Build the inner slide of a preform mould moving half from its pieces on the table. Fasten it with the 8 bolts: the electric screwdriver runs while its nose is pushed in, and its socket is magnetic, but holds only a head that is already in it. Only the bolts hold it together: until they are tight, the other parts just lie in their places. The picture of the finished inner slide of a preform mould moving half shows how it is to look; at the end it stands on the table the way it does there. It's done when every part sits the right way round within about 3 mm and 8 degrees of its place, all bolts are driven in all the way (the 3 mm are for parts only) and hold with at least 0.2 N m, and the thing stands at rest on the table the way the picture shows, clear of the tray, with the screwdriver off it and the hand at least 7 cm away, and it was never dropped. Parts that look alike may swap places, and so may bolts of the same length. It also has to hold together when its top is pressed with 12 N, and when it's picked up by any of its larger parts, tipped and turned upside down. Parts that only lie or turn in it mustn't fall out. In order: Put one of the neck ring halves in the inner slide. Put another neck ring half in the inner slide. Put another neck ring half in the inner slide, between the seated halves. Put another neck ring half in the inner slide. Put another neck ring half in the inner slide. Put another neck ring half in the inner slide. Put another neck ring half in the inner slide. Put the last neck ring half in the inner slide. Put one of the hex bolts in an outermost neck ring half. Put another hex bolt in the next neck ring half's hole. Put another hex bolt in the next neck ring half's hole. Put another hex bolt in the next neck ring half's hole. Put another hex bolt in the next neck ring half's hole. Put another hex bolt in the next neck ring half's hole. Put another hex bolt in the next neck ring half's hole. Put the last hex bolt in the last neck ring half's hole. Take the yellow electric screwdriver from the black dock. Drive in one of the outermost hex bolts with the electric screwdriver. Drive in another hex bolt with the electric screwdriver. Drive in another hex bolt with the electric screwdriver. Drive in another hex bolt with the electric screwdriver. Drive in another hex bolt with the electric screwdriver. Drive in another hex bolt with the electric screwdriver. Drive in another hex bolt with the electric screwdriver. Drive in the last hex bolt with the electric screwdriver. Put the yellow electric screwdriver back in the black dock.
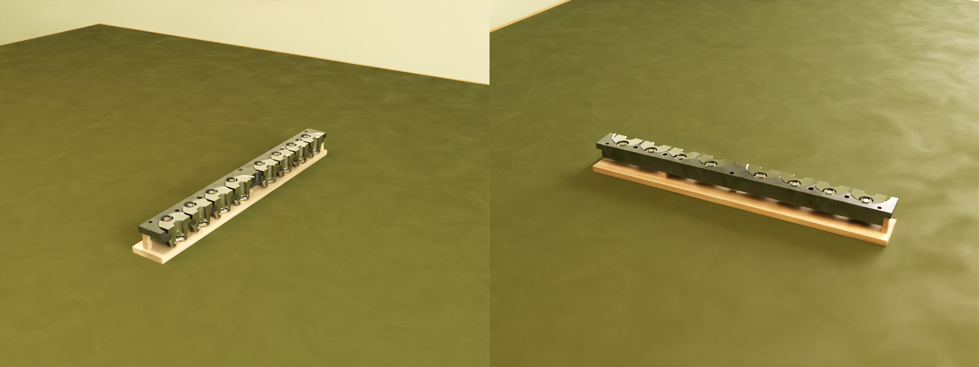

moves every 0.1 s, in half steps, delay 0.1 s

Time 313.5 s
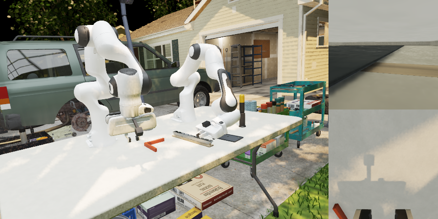C511 R464573481495599513408500461024e420454560 L543600564412529463538499408011e572482641

hold
hold
hold
hold
hold
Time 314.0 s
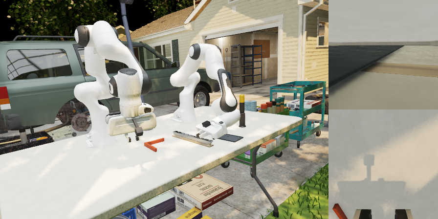C511 R464573481495599513408500461024e420454560 L543600564412529463539499408011e572482641

hold
hold
hold
hold
hold
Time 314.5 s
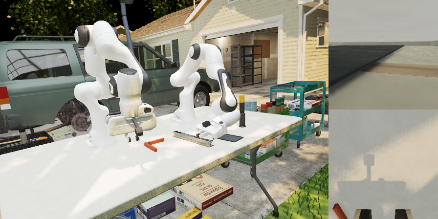C511 R464573481495599513408500461024e420454560 L543600564412529463539499408011e572482641

hold
hold
hold
hold
hold
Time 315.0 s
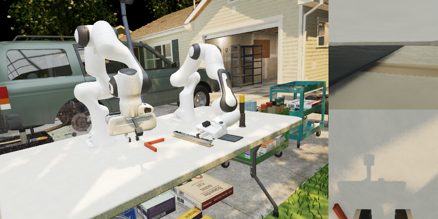C511 R464573481495599513408500461024e420454560 L543600564412529463539499408011e572482641

hold
hold
hold
hold
hold
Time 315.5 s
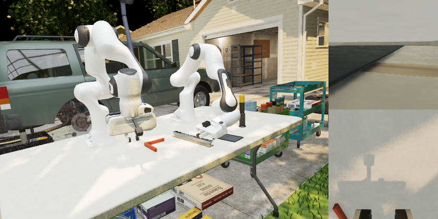C511 R464573481495599513408500461024e420454560 L543600564412529463539499408011e572482641

hold
hold
hold
hold
hold
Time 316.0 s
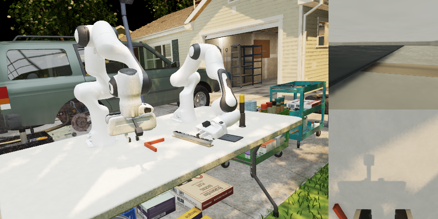C511 R464573481495599513408500461024e420454560 L543600564412529463539499408011e572482641

hold
hold
hold
hold
hold
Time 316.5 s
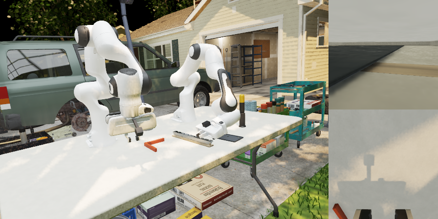C511 R464573481495599513408500461024e420454560 L543600564412529463539499408011e572482641

L500496500
L500482500
L503468500503498498500
L507460503508498494500
L515464507516498489500
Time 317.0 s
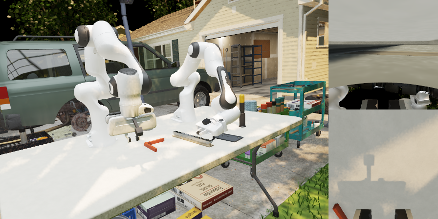C511 R464573481495599513408500461024e420454560 L544596564412531463539501408011e571479643

L524470510527496479500
L532478514536492472500
L539484517540490467500
L547490521542488463500
L549494522541486461500
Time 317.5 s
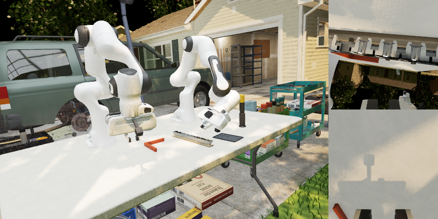C511 R464573481495599513408500461024e420454560 L552589568424558470548517414011e563467650

L553498524538484461500
L554504525536482460500
L556506524536480460500
L554510525535480459500
L556512524531478457500
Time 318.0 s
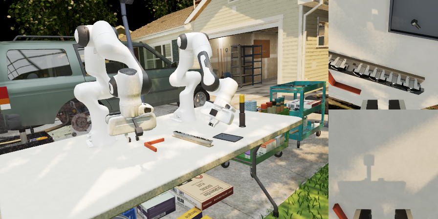C511 R464573481495599513408500461024e420454560 L566590575453587485568525431011e556461656

L551516523528478456500
L545518522526478460500
L536520516521482463500e464508484
L529520514517484469500e456514479
L522524514515486472500e439522469
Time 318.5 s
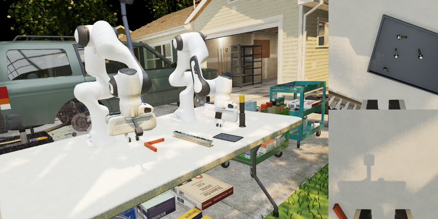C511 R464573481495599513408500461024e420454560 L578593580487599500586512451011e548461655

L521528509512488475500e427530466
L516532506508492480500e433536464
L511532502505494487500
L506528501e471528476
L501520502
